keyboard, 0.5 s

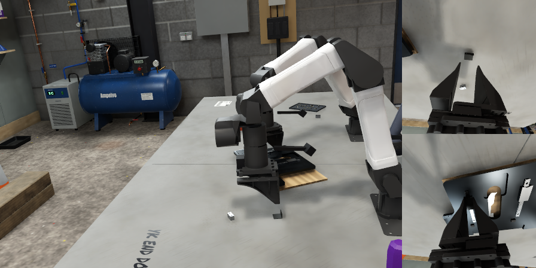R 221 503 1266, 1 100 0, 26 0 -97, 16. L 144 481 880, 1 100 -3, -11 -2 -99, 35. Camera 540, -3 32 95, 100 10 0

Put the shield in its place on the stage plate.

R> z11
